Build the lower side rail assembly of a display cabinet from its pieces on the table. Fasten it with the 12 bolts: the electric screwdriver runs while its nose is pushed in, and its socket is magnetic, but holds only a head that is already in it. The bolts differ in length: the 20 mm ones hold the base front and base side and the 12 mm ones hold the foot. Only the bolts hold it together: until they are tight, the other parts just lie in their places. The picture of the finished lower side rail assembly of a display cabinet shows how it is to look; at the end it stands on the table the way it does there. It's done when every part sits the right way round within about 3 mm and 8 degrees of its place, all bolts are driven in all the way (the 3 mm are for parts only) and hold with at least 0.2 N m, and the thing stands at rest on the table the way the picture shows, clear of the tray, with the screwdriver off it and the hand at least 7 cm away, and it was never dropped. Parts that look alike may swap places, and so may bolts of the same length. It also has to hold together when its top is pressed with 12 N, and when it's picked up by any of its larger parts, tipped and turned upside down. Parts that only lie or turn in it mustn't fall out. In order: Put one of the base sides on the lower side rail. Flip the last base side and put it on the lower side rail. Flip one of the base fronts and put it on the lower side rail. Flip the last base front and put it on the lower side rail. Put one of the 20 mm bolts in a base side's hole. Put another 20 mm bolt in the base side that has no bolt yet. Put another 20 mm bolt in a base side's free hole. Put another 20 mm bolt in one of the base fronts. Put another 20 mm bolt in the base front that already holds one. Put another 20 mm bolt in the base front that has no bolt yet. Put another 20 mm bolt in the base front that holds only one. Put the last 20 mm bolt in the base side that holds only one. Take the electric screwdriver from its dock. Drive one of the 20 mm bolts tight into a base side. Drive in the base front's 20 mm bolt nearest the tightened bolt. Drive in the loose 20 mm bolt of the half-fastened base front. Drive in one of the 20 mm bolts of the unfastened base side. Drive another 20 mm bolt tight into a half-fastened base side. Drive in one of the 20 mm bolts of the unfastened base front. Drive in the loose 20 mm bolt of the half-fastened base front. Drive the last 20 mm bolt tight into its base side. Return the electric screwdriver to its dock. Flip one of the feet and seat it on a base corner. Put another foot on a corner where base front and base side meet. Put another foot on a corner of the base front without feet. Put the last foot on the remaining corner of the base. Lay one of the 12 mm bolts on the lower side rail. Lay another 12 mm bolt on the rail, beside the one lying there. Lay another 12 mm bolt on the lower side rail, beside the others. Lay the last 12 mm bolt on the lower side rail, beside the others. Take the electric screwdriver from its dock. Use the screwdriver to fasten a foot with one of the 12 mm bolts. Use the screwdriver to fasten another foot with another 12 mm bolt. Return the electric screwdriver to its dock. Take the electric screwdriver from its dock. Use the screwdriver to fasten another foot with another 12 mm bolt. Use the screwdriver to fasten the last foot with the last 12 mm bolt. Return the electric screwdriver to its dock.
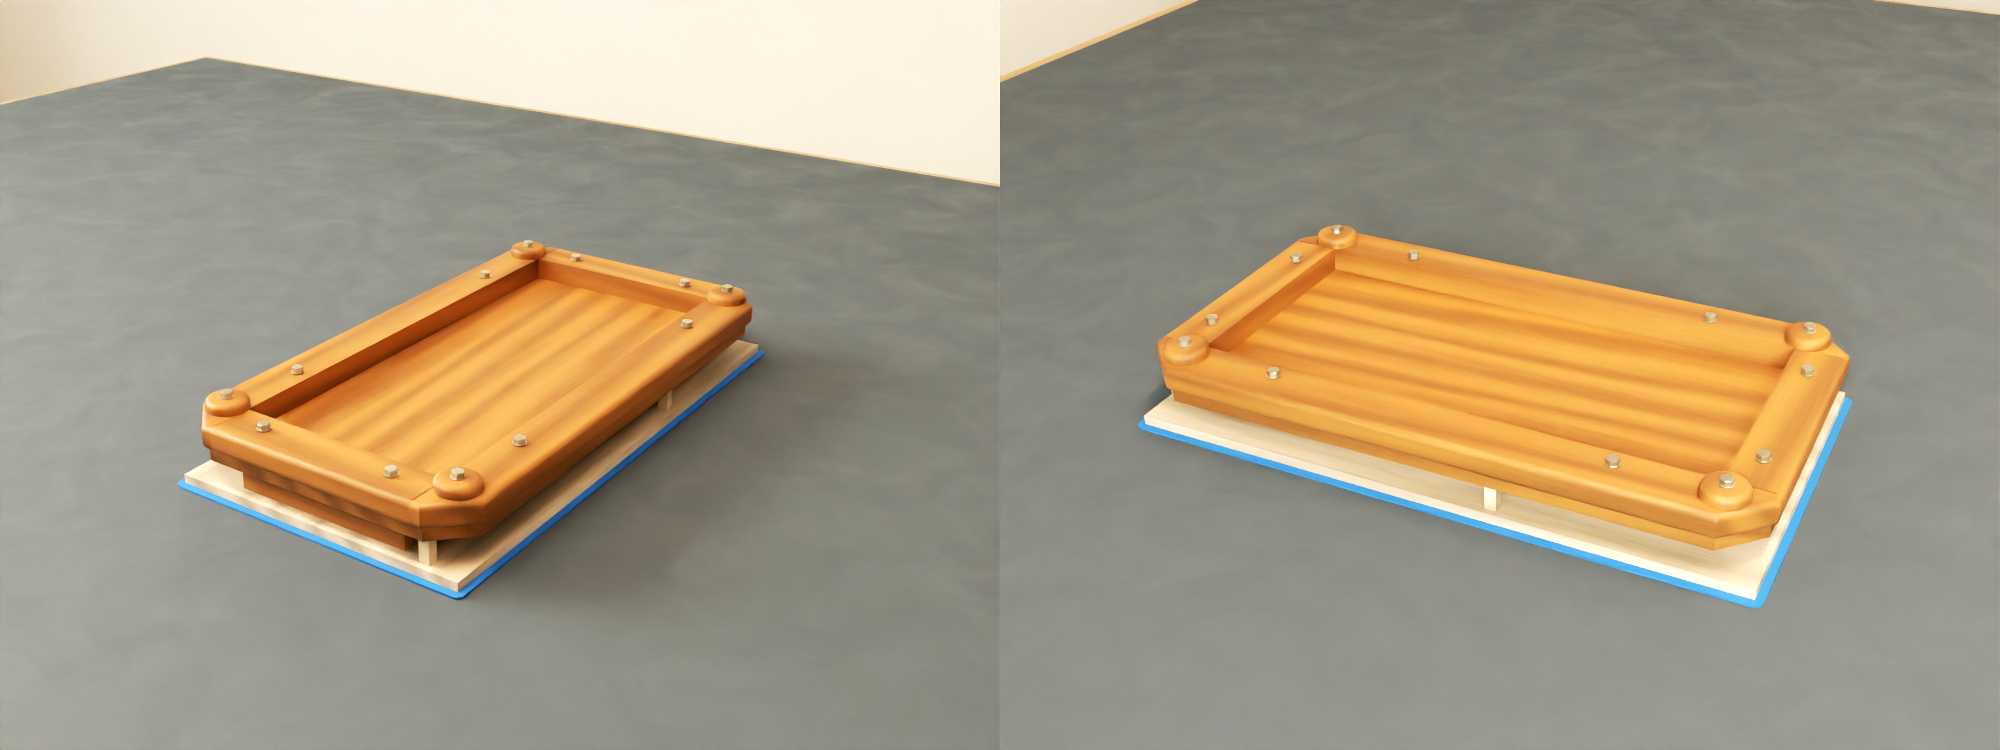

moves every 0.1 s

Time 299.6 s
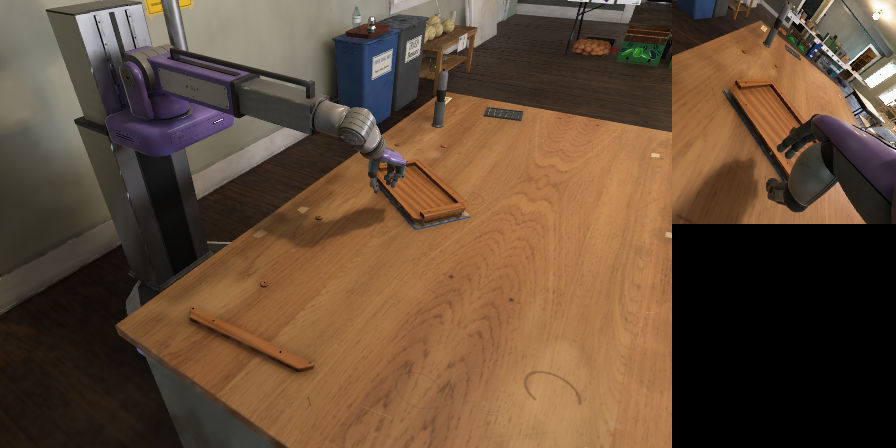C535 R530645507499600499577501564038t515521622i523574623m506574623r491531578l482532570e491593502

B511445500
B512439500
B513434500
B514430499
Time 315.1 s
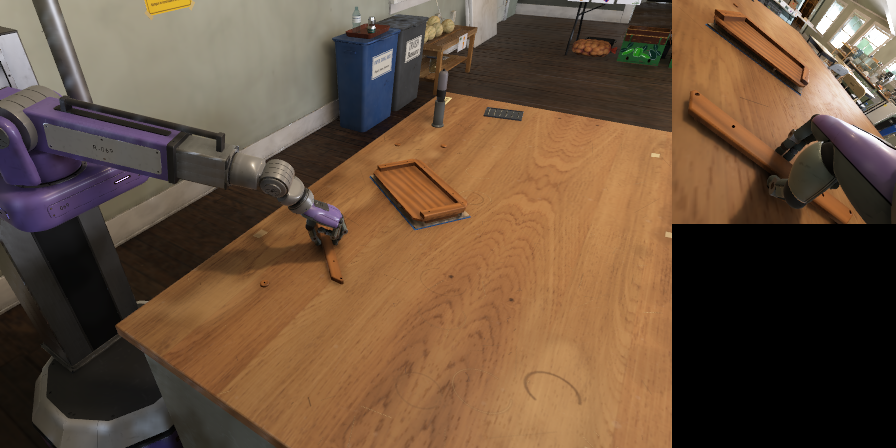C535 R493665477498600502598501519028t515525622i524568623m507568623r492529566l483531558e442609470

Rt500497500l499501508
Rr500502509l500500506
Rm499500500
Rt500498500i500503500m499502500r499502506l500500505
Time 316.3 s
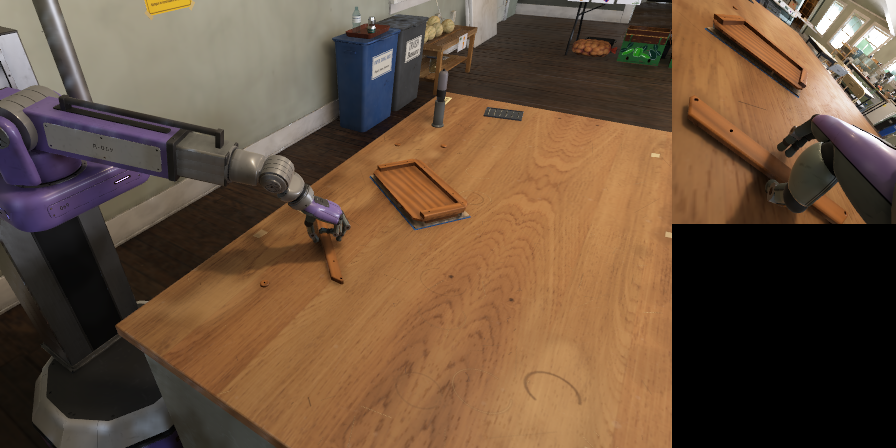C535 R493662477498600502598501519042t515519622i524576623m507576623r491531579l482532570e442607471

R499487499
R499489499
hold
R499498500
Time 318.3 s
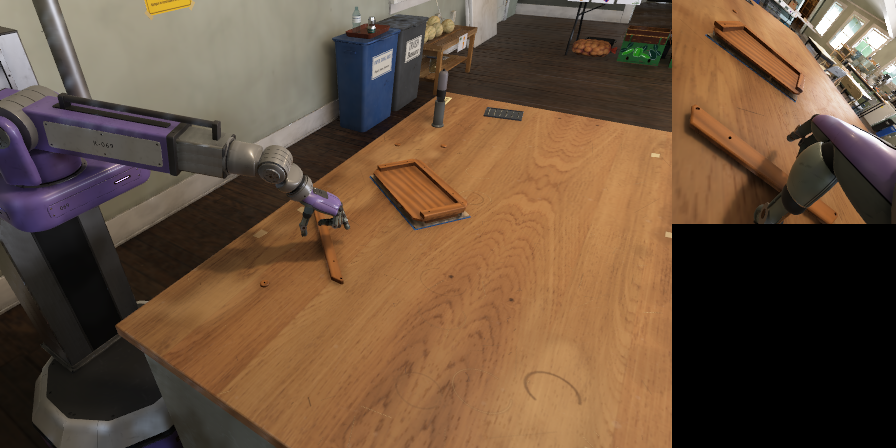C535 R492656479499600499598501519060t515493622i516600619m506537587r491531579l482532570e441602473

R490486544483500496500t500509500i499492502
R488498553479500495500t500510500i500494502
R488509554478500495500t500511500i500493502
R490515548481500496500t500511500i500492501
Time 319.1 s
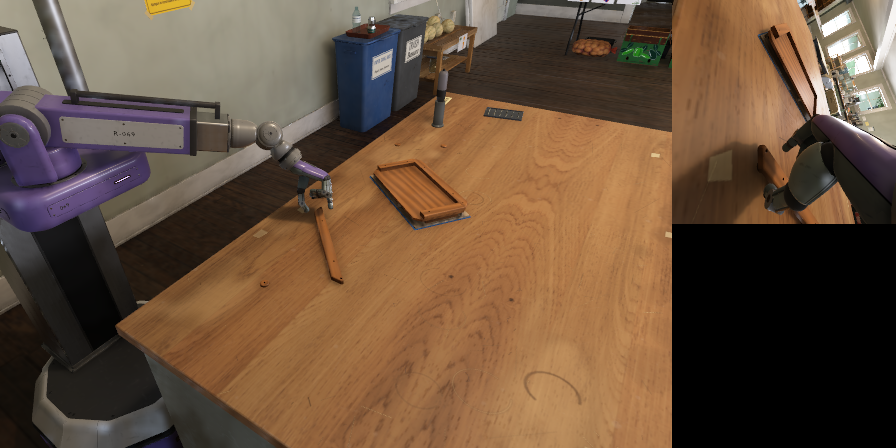C535 R486660508508591458598500519029t515515622i515580623m506537587r491531579l482532570e432607514

Rt500504500i500498500
Rt500504500i500503500
Rt501500500i500500499
Rt501500500i500502500
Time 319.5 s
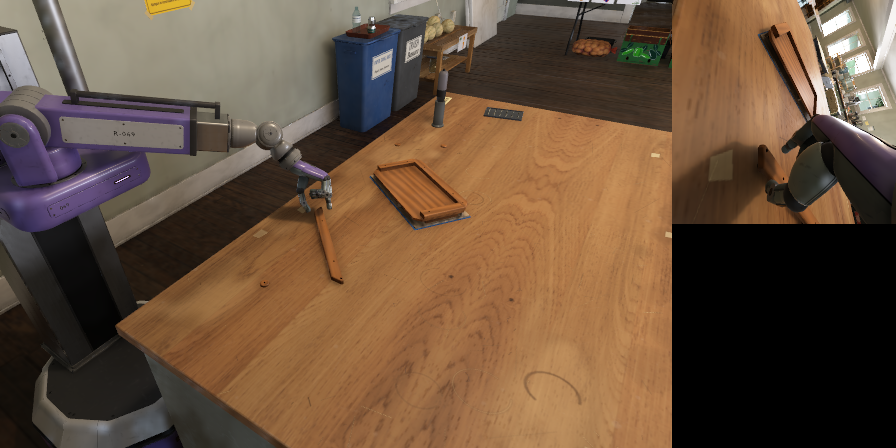C535 R486660508508591458598500518024t515519622i515578623m506537587r491531579l482532570e432607514

Rt500501500i500501500
Ri500497500
Rt500504499i500494500m500499499r500500498
Rt501514496i501484498m500498496r500499496l501500498
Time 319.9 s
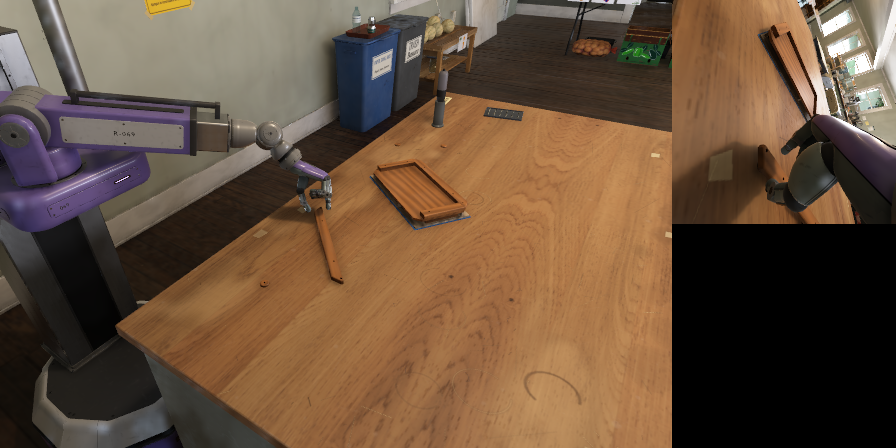C535 R486660508508591458598500518019t515521622i515574623m507536587r491531578l482532570e432607514

Rt499500500i500499500m499500500r500500499l500501501
Rt500496501m500501501
Rt499493502m500501502
Rl500500501
Rt500499500i500501500
hold
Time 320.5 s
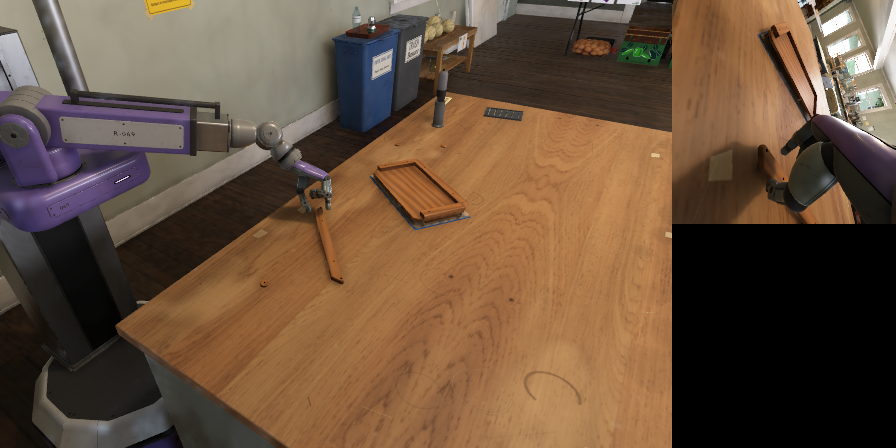C535 R486660508508591458598500518020t515520622i515574623m506537587r491532578l482532570e432607514

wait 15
R500504499
R500510499
R500513499
R499512500
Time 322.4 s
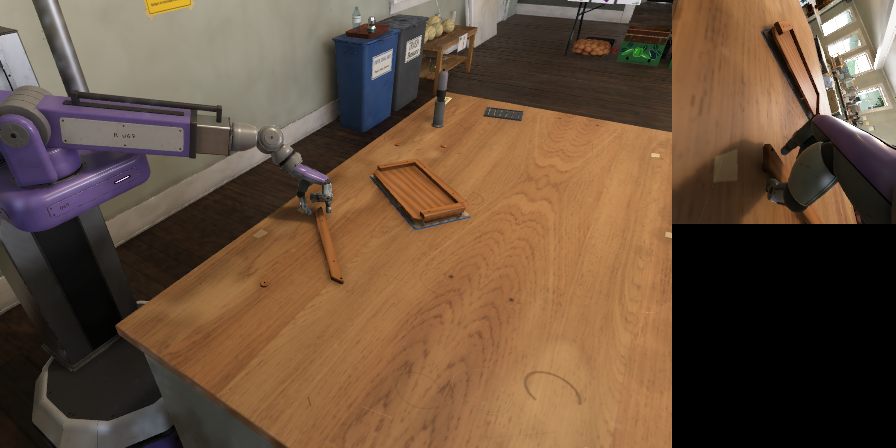C535 R486662508508591458598500518020t515520622i515574623m506537587r491532578l482532570e432610514

R499508500
hold
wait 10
Rt500501500i500498500
Rt500504500i500494500
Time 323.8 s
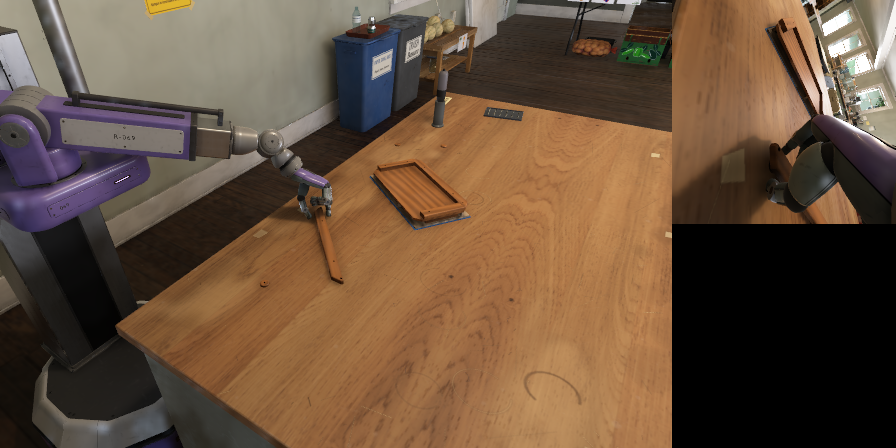C535 R486665508508591458598500518020t515520622i515574623m506537587r491532578l482532570e432612514

Rt500505500i500493500
Rt500505500i500493499
Rt500504500i500493499
Rt500504500
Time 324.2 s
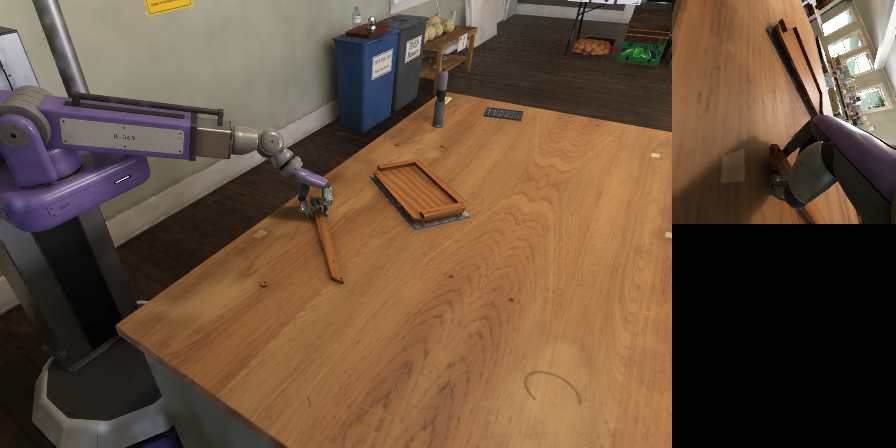C535 R486665508508591458598500518010t515526622i515565622m506536587r491532578l482532570e432612514

Rt500504500i500499500
Rt500503499i500502500
Rt501506498i501496499m500499497r500499496l501500498
Rt501506498i501494499m500498496l502499496
Ri501493499m500498496r500499496
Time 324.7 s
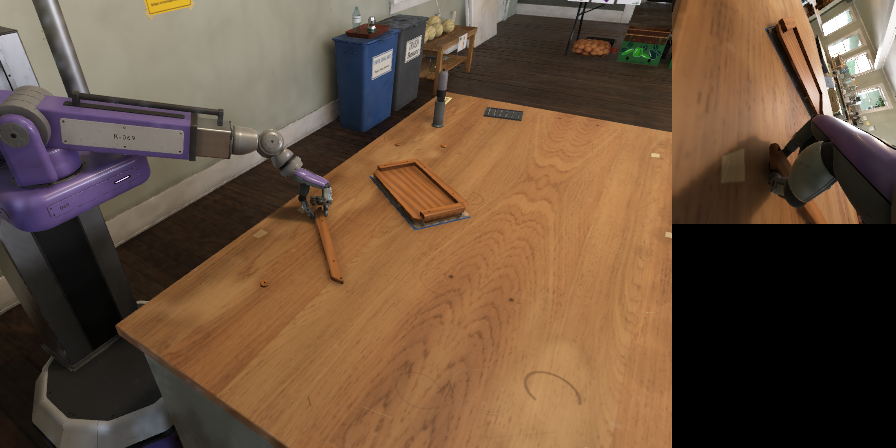C535 R486665508508591458598500518007t515529621i516565622m506536585r491531576l482532568e432612514

Rm500498496r500499496l502499496
Rt500506499m500498496r500499496l501499496
Rm500499496r500499496l501499496
Rt500507498m500499496r500499496l501500496
Ri501493499m500499496r500499496
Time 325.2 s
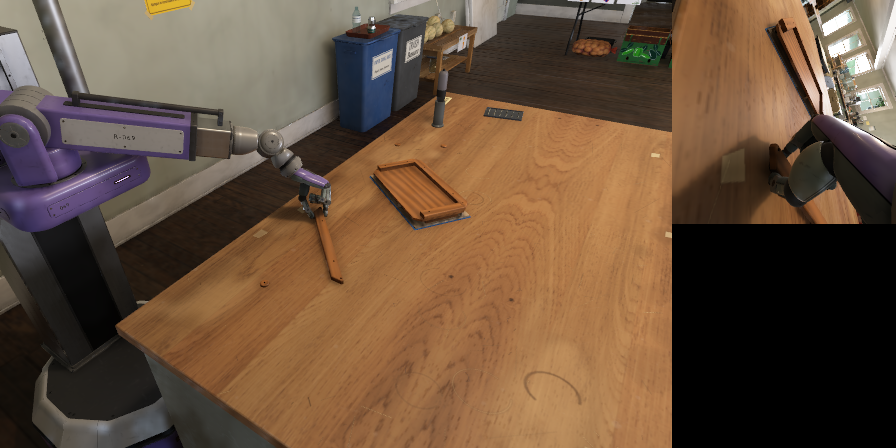C535 R486665508508591458598500518006t515529622i516565623m506533578r491529571l484530561e432612514

Rm500499496r500499496l500500498
Rm500499496r500499496l500500498
R499491499500500501500t501509498i501490498m500499496r500500496
R499478499t501510497i501490498m500500496r500500496l500501499
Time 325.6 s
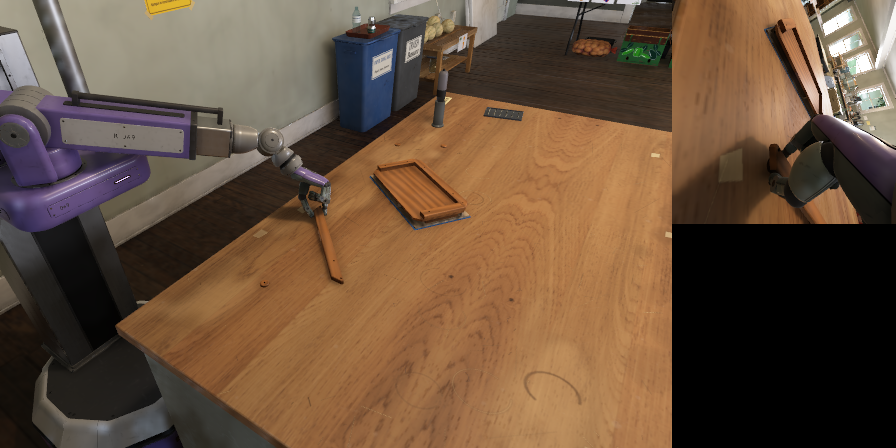C535 R486664508507591458598501518005t515528622i516564623m507532574r492528567l483530558e432611514

R499465499t501512497i501488497
R499458499m500501497r500500497
R499454498t501513497r500500497l501500500
R500453498
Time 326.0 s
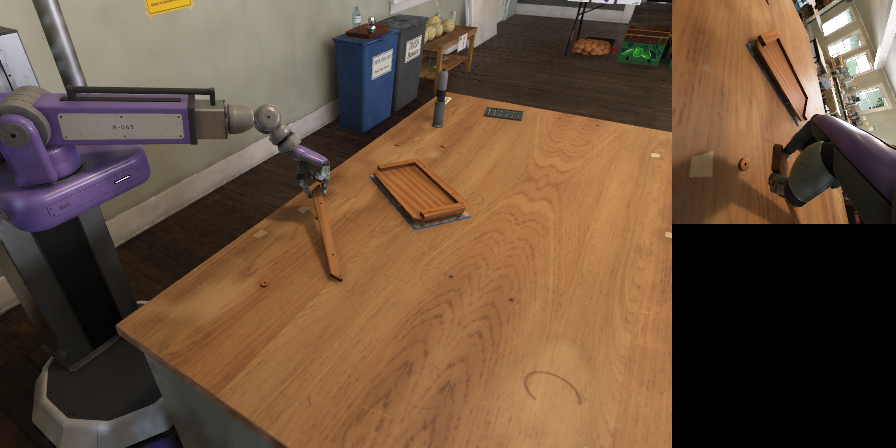C535 R486646507507591459598501519005t515528622i515564622m507533570r492528565l483531557e432598513

R500452499
R500452499
R500452499501500500500
R500452499504500501500
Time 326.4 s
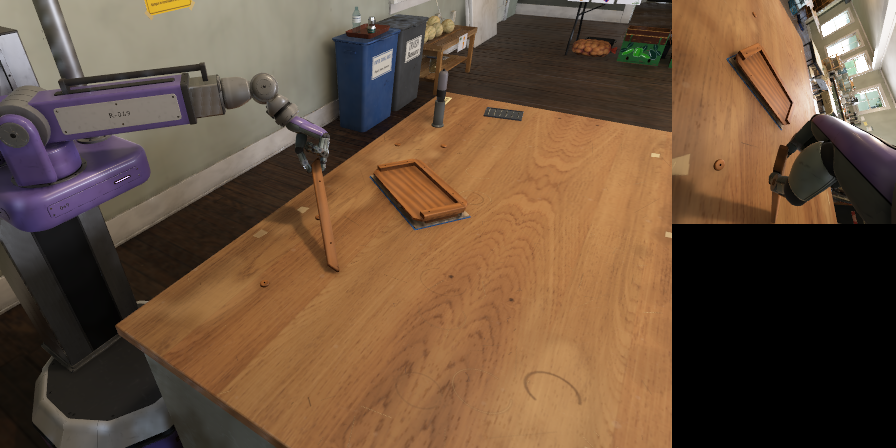C535 R486629507507591459598501519004t515529622i516564622m507533570r492528565l483531556e432582513

R500454497509500502500
R500457495514500502500
R501463490518500503500
R502466485521500504500
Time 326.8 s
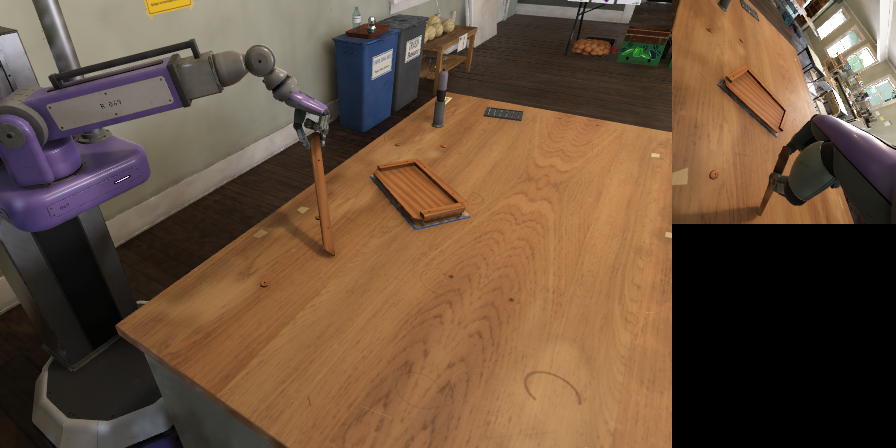C535 R487610506503598480598501519004t515530622i516563622m507533570r492528565l483531556e434566505

R504472477520500504500
R505478470518500503500
R505484466515500503500
R506486465514500502500
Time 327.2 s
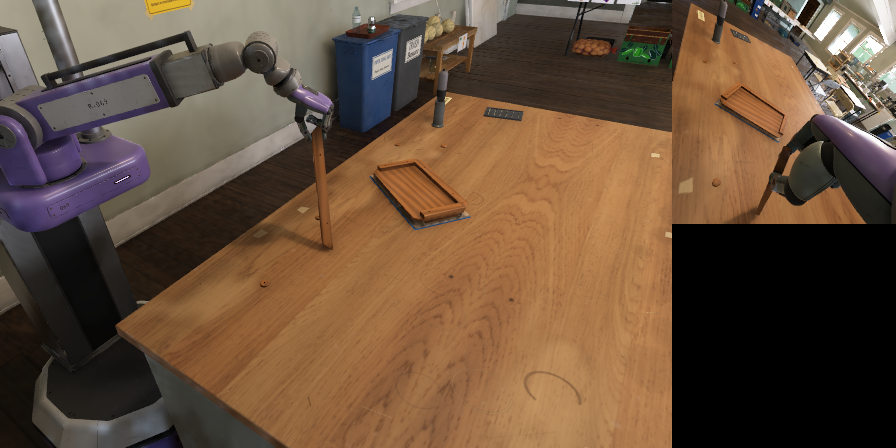C535 R489602495498600504598501520004t515530622i516563622m507533570r492528565l483531556e438558487

R506489464514500502500
R506491463514500503500
R506493463513501503500
R506495463513501503500
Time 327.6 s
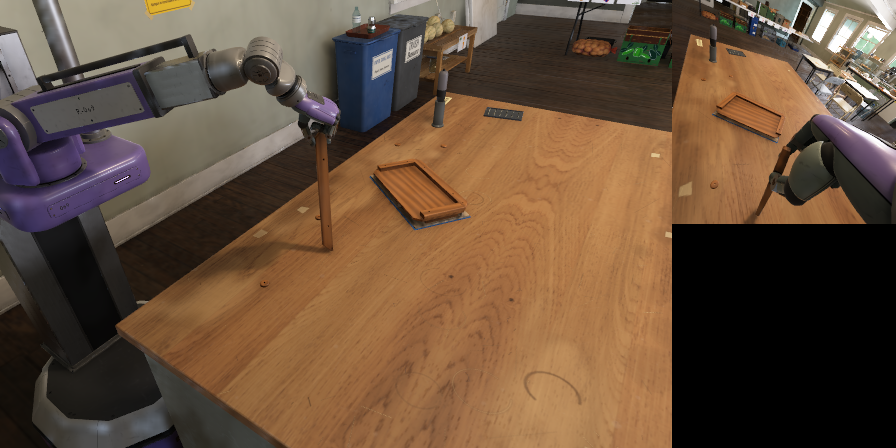C535 R492598481495597523598501519004t515530622i516563622m507533570r492528565l483531556e443556467

R505497463513500502500
R505497462513500502500
R505498463512500502500t502511497
R506500463510500502500
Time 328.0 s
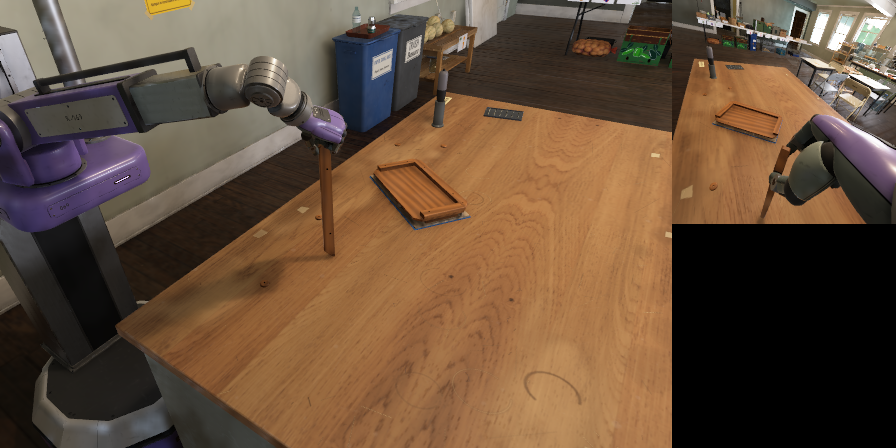C535 R494598466492591540598500519004t515530622i516563622m507533570r492528565l483531556e448558448

R506502463509500502500
R506502463509500502500
R505503464508500501500
R505505464506501501500
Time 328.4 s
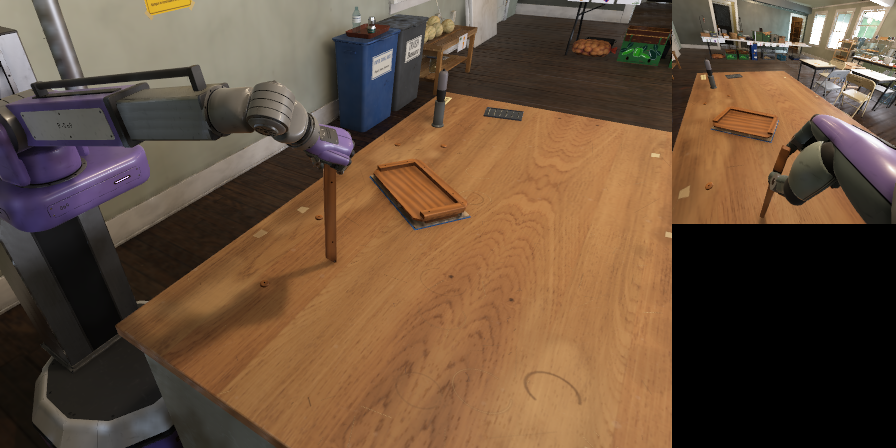C535 R497599453490586550598500520004t516530622i516563622m507533570r492528565l483531556e453561430

R505507465
R505508466501500500500t500511496
R505511463
R506514460
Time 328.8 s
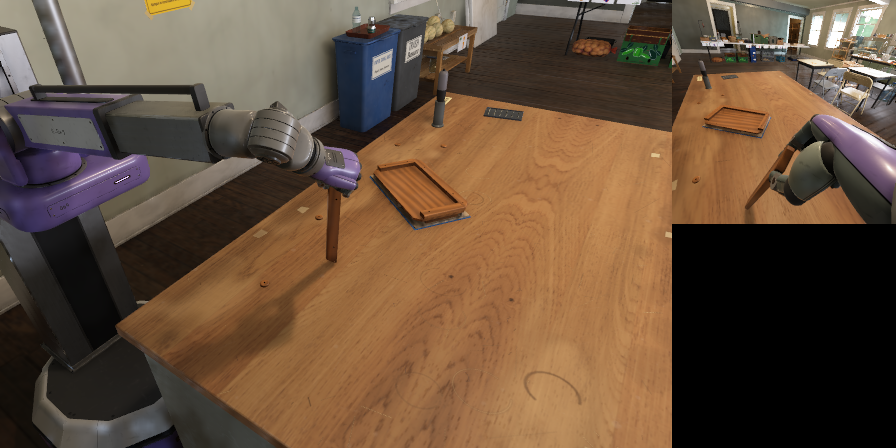C535 R499602439490584552598500519002t516531622i516563622m507533570r492528565l483531556e456565416

R506518458499500500500
R506521459498500500500
R506523462496500499500
R506525463493500499500i501491498
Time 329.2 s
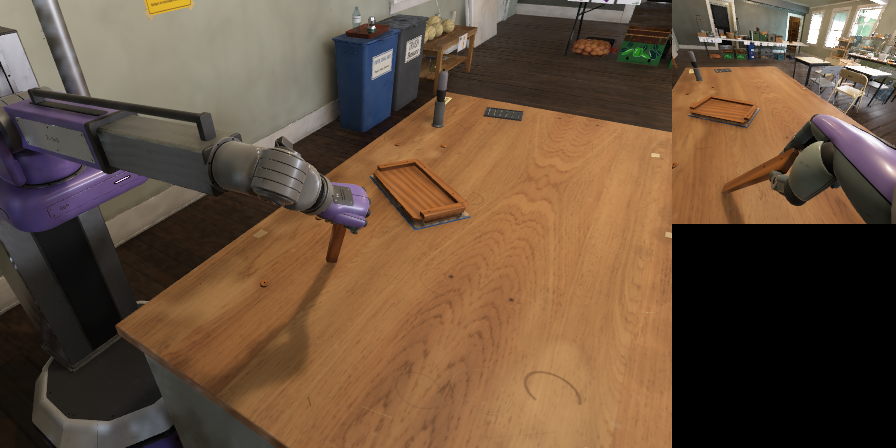C535 R503612420490586550598500519001t516532621i516562622m507533570r492528565l483531556e460571401

R505528466491500498500
R505531467489500498500
R504534471488500498500
R504535474487501498500t500508499i501494499
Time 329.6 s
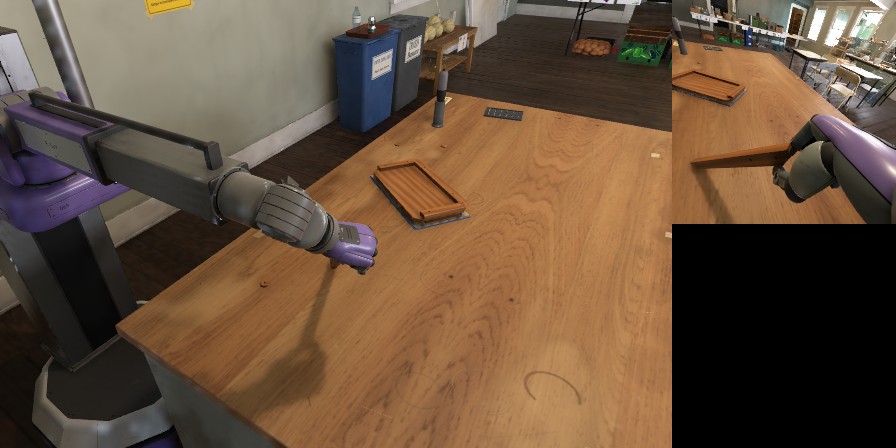C535 R505624407492592539598501520000t516539619i517554620m507533570r492528565l483531556e462580394

R503536477487501497500i501496499
R503538480487500497500t500507499i501495498
R503540482488500497500t501508498i501493497
R503542485488500498500t501508498i501492497
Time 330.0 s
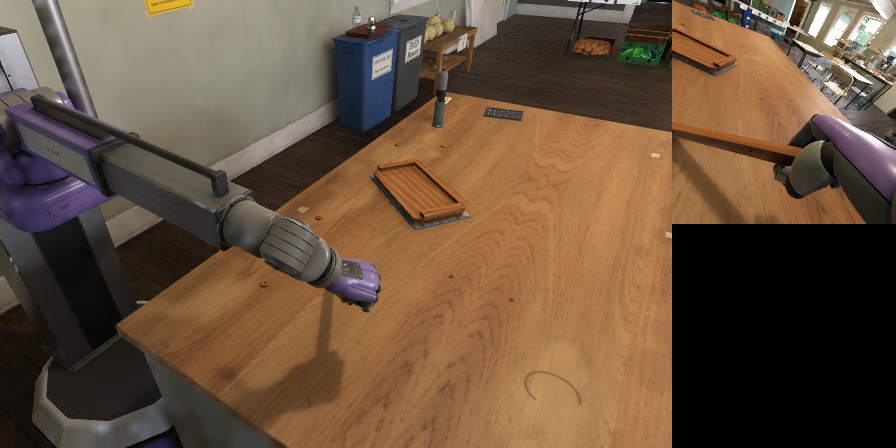C535 R507642397496598521598500519000t516543620i517553620m507533570r492528565l483531556e462591392

R501539489489500498500
R500531493490500498500
R498488503503500500500
hold
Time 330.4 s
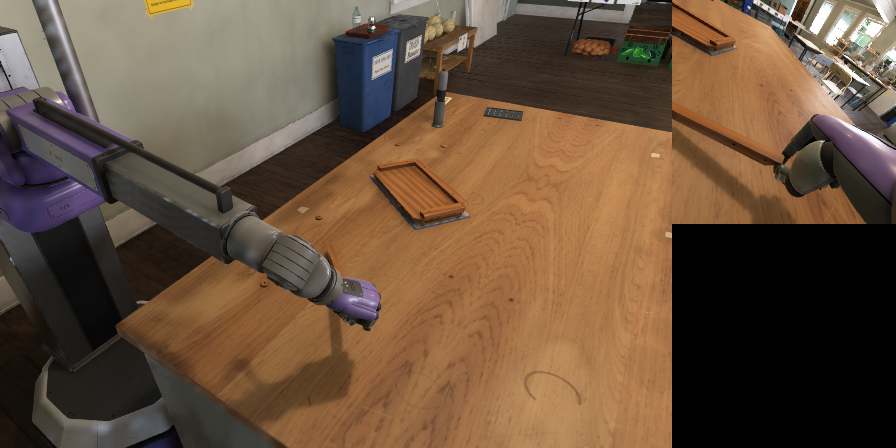C535 R508647396496598517598500519000t515543620i517553620m507533570r492528565l483531556e462598393

hold
hold
R500499500
hold
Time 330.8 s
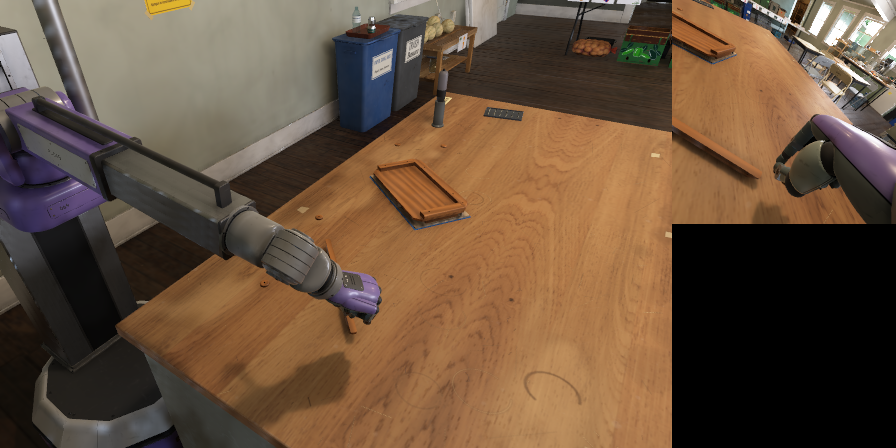C535 R508646396496598518598500519000t515543620i517553620m507533570r492528565l483531556e462595392

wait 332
Ri501493498
Rt500504499i501497499m500500502
Rt499489504i499513503m499504518r500501500
Rt499472505i501532502m498524542r500500503l500500502
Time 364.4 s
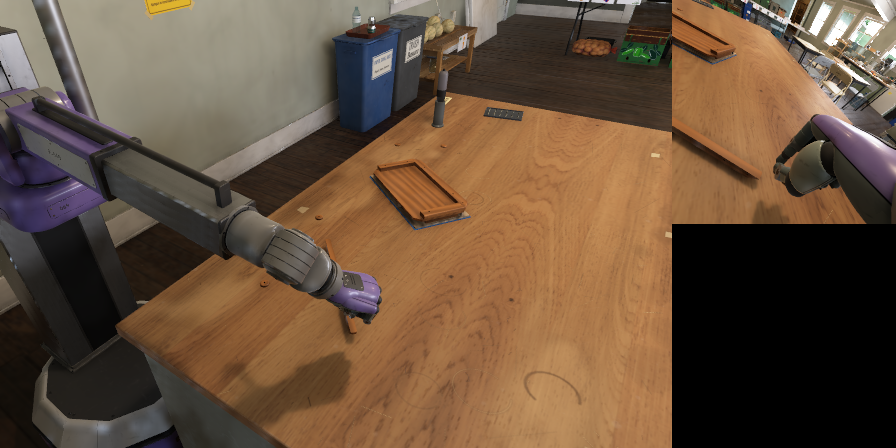C535 R508646396496598518598500519000t515542621i517556621m506533575r492529565l483531556e462595392

Rt498457503i505544499m498555549r500501505l500500505
Rt500459499i504536496m501565533r499502511l500500510
Rt501472497i506519496l499500508
Ri503508498m502523500
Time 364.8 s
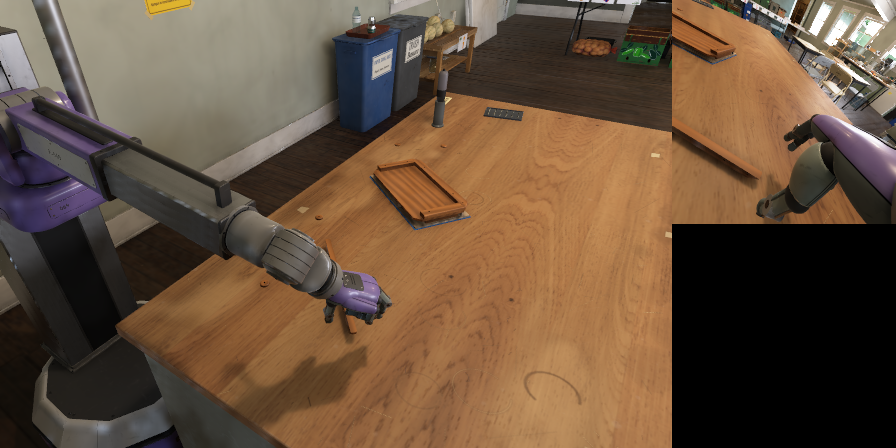C535 R508646396496598518598500519088t515495624i521601620m506596624r491530575l483531565e462595392

Rm500509499r500501503l500500503
Rm500504500l500502505
R498499501t500500499i500499500m500498500
R497499510499500500500t500504500i500496501m500495500
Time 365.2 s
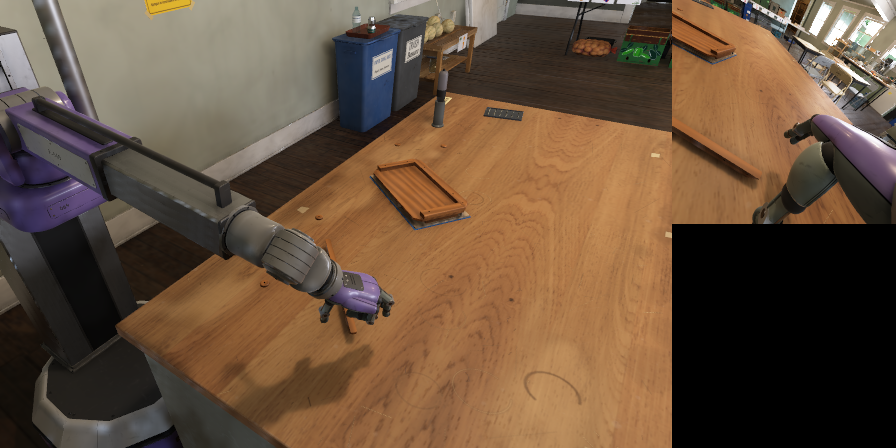C535 R507646396496598518598500519093t515491622i523603619m506604623r491531578l482532570e462595392

R495499523497500500500t500508500i500493502m500494500
R493499537495500499500t500510500i500491503m500493500l500500501
R492500546494501498500t500511500m500492500
R491505549494501498500t500511500i500493502m500490500
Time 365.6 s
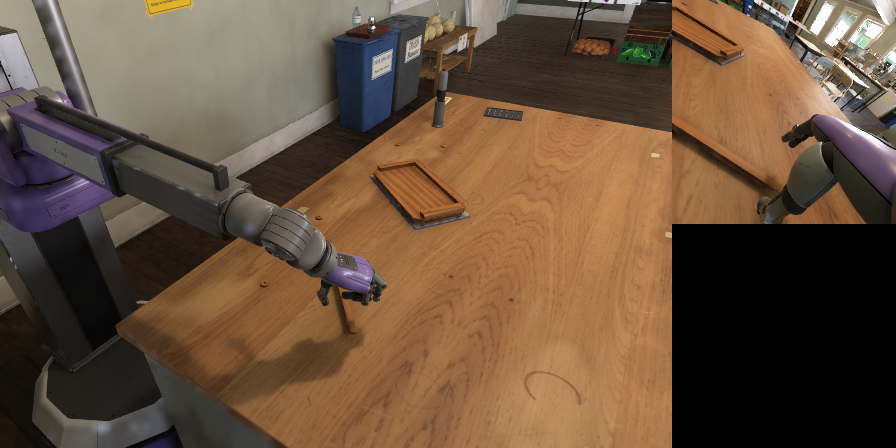C535 R505646409497599512598500519079t515501622i523594622m506595623r491531579l482532570e459595407

R492511549494500499500t500511500i500493501m500489500
R492516547494500499500t500509500i500491501m500489500
R492518545494500499500t500507500i500490500m500489500
R492516538495500499500t499505500i501489500m500489500
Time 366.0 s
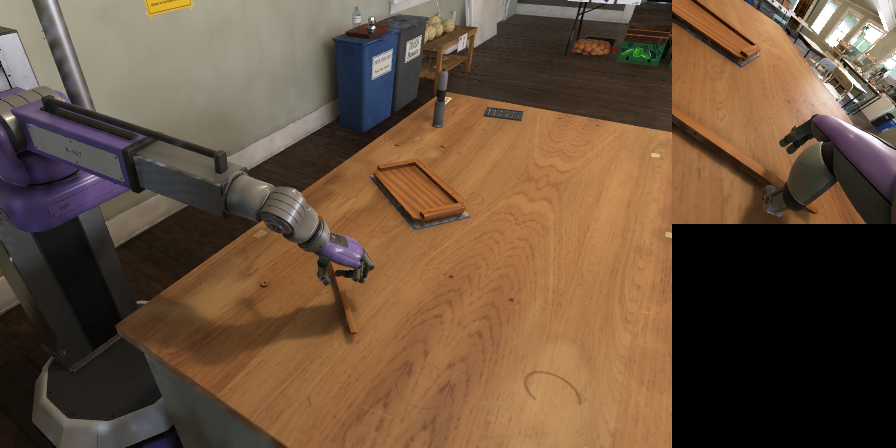C535 R503651426499600505598501518058t516512622i523586623m506583623r491531579l482532570e454600428

R494513530497500499500t499505500i501489500m500495500
R496507518498500499500t500505500i500495500m500495500
R498503507t500506500i500495500m500496500
Rt500498500m500498500
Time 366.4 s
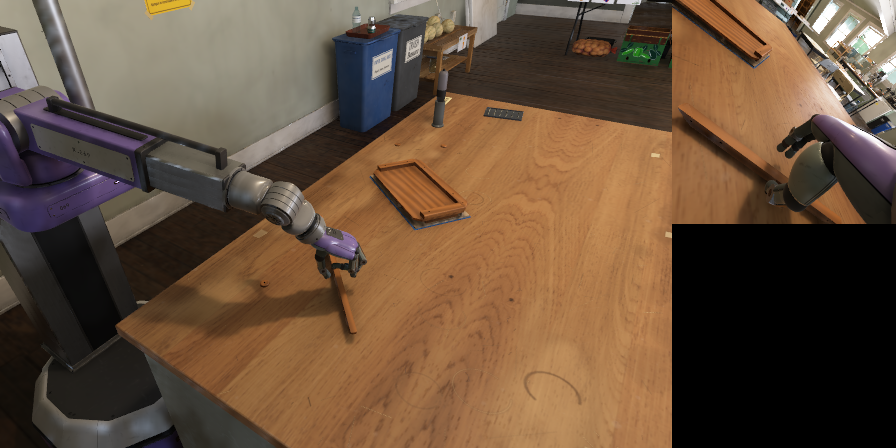C535 R501657437500600500598500518040t515519622i524574623m506574623r491531579l482532570e451603438

Rt501508498i499491499m500493498r500499497l501500498
Rt502523493i498486498m500486496r500499496l501499496
Rt503530490i498485497m499484495r500499496l502499496
Rt499496502i501506501m500505502r500501501l500500502
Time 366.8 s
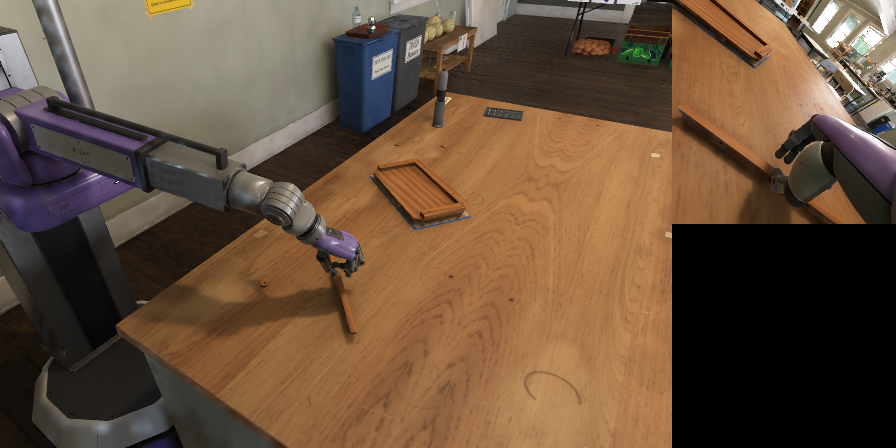C535 R501657437500600500598500518015t516533619i522563622m506563620r491531576l482532567e451603437

Rl500501502
hold
Rl500501502
hold
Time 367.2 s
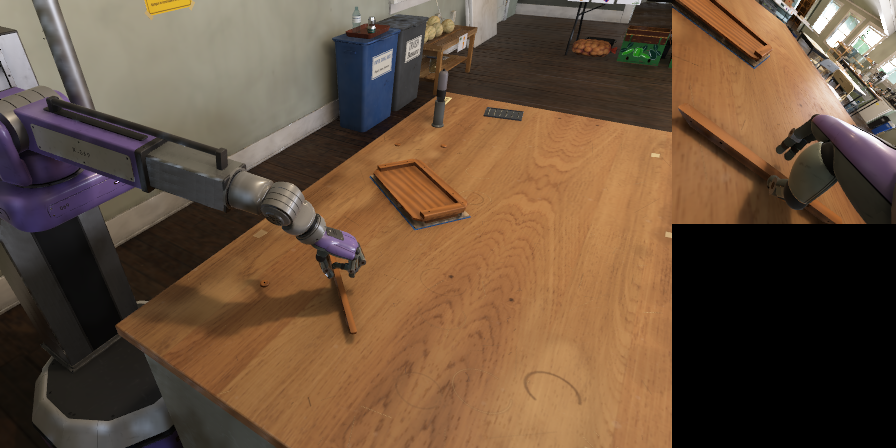C535 R501657437500600500598500518033t515524622i524571623m506571623r491532578l482532569e451603437

Ri500501500
hold
Rl500500501
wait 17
R499504500
R498511500
R498515500501500500500
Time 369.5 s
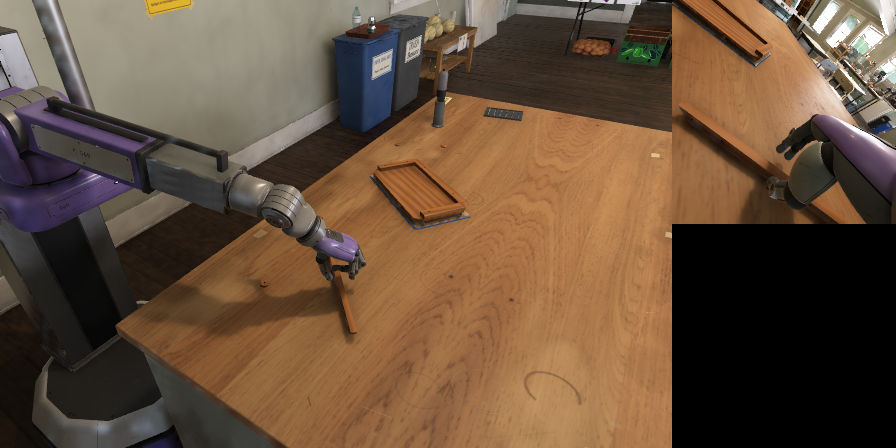C535 R501659437500600500598500518034t515523622i524572623m506572623r491532578l482532570e451605437

R499513499
R499509499
hold
hold
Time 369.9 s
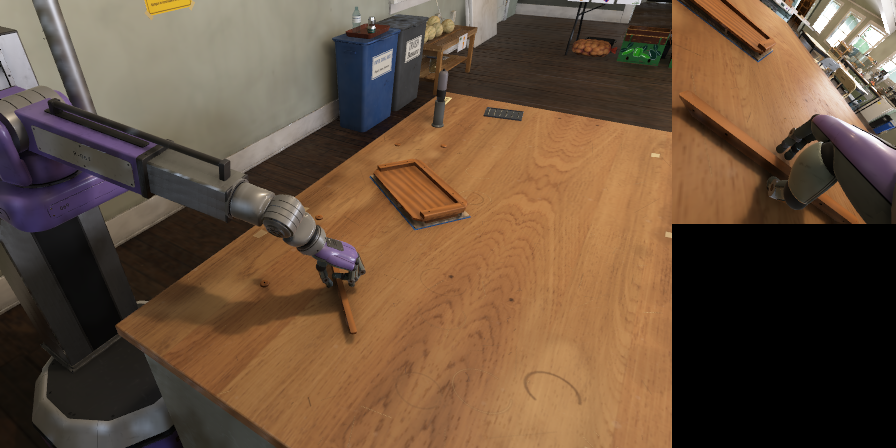C535 R501663437499600501598500518034t515523622i524572623m506572623r491532578l482532570e451609437

hold
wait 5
Rt500503500i500496500m500498500
Rt500506500i500493500m500494500
R499499500t500506500i500493500
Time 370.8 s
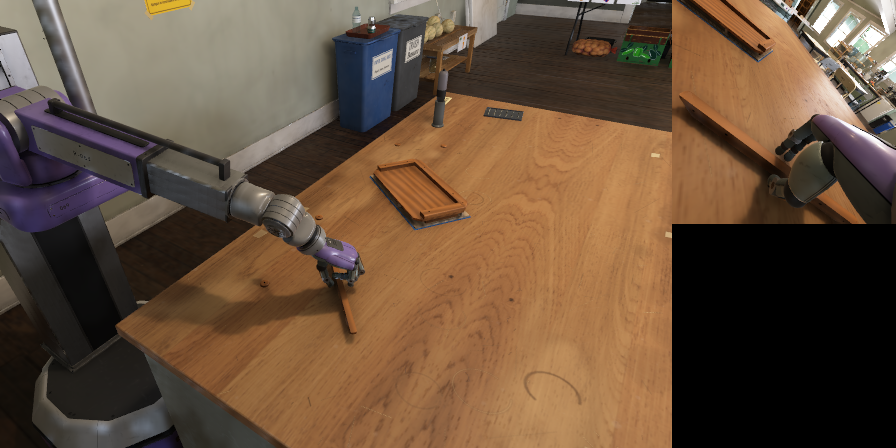C535 R501663437499600501598500518028t515526622i524569623m506569623r491532578l482532570e451608437

Rt500506500i500493500m500494500
Rt500505500i500493499m500494500
Rt500505500i500494499m500494500
Rt500505500i500495499m500494500
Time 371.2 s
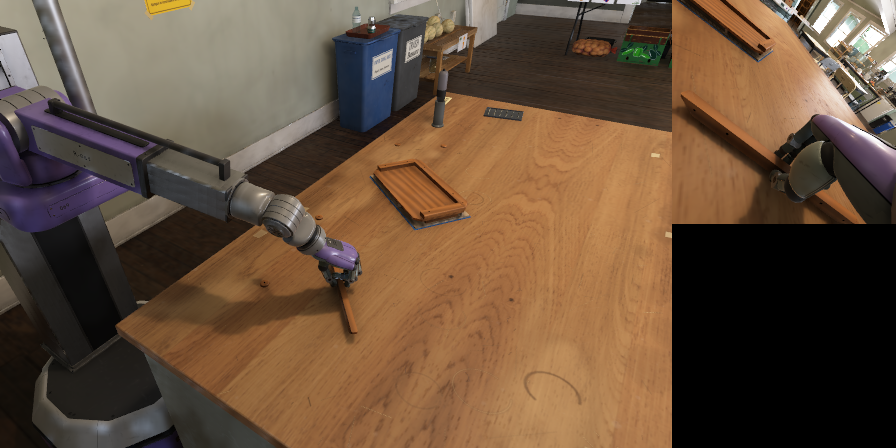C535 R501663437499600501598500518012t515533622i524559622m506561623r491532578l482532570e451608437

Rt500505500i500495499m500494500
Rt500500499i500499500m500494500
Rt500504498i499499500m500498499r500499499
Rt501508497i499498499r500499497l501500498
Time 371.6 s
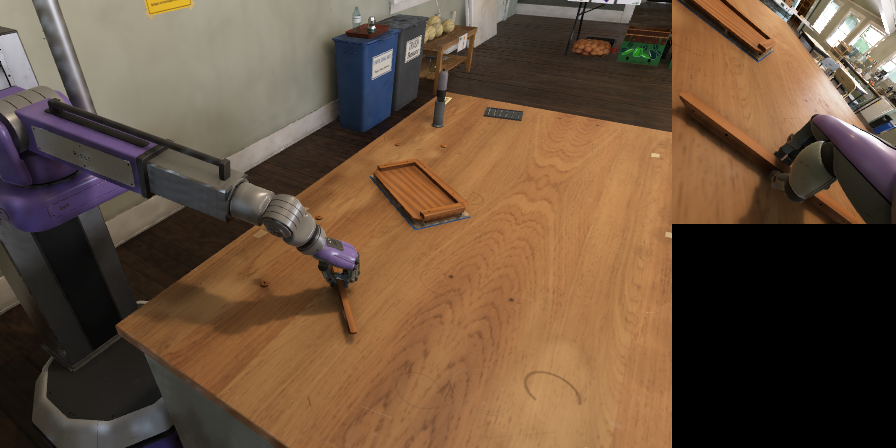C535 R501663437499600501598500518010t515533622i524558622m506558624r491532578l482532570e451608437

Rr500499496l501499496
Ri500497499m500497498r500499496
Rr500499496l501499497
Rr500499496l501500498
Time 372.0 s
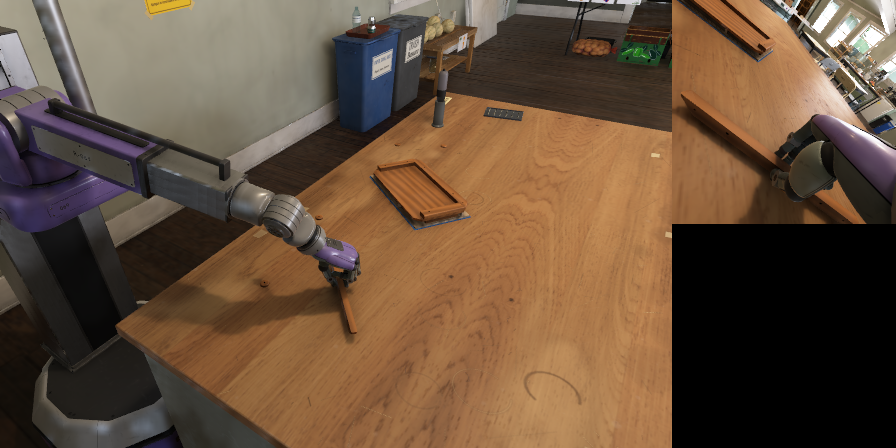C535 R501663437499600501598500518009t515534622i524558622m507558623r492530574l483531566e451609437

R500498500499500502500r500499496l501500498
R502498501498500508500
R503499501497500514500r500500497
R505499500497500517500
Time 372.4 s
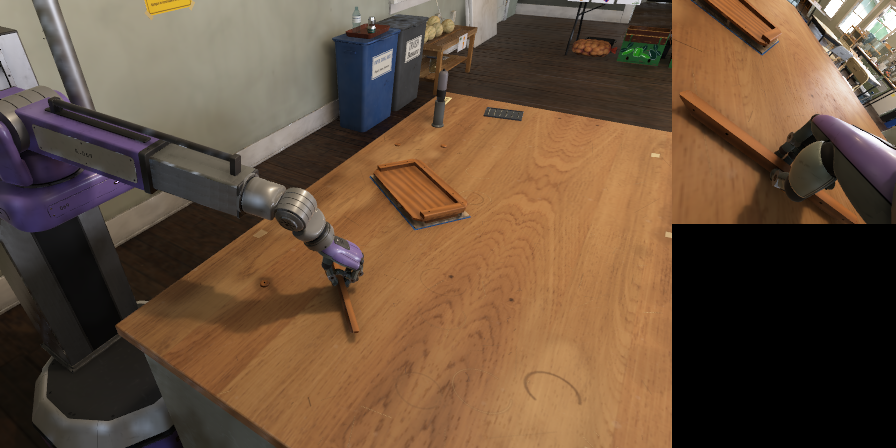C535 R501663437486599498597514518009t515534622i524558622m507558623r492530571l483531563e457606438

R505499500496500517500
R505499501496500517500
R505499501497500518500
R505500500497500518500
